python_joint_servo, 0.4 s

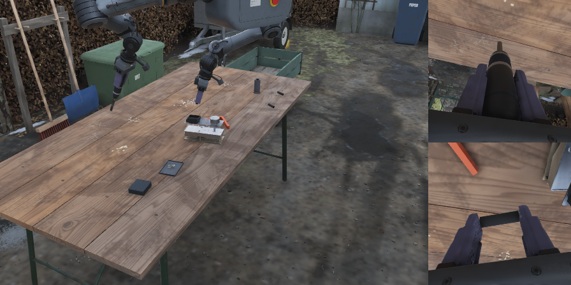R joints 35 26 -76 79 -42 -39 64, 423 -70 158, 19 19 -96, -74 67 -1, 48. L joints 59 70 -89 120 -61 -47 161, 405 372 353, 37 22 -91, -50 86 0, 33. Torso joints 706. Base. Camera -1179 1071 975, 69 -54 -48, -61 -79 0
right.servo_j([0.606, 0.453, -1.320, 1.383, -0.730, -0.678, 1.118])
right.gripper.move(0.048)
left.servo_j([1.032, 1.223, -1.555, 2.098, -1.073, -0.819, 2.813])
left.gripper.move(0.033)
torso.move(0.706)
base.move(0.000, 0.000, 0.000)

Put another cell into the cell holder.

right.servo_j([0.707, 0.356, -1.443, 1.336, -0.878, -0.592, 0.815])
right.gripper.move(0.038)
left.servo_j([1.033, 1.224, -1.554, 2.100, -1.075, -0.820, 2.815])
left.gripper.move(0.000)
